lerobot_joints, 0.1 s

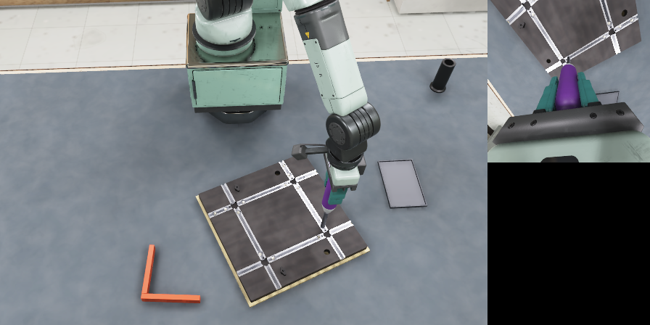R joints -22 41 6 99 -6 40 -61, 450 193 184, 0 0 -100, -100 -4 0, 34. Camera 1001 -31 1071, -58 3 -81, 5 100 0
{"j1.pos": -22.2, "j2.pos": 41.0, "j3.pos": 5.8, "j4.pos": 99.4, "j5.pos": -6.0, "j6.pos": 40.1, "j7.pos": -61.0, "grip.pos": 37}

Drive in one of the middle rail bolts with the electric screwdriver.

{"j1.pos": -22.3, "j2.pos": 41.3, "j3.pos": 5.7, "j4.pos": 99.7, "j5.pos": -6.1, "j6.pos": 39.2, "j7.pos": -60.9, "grip.pos": 26}
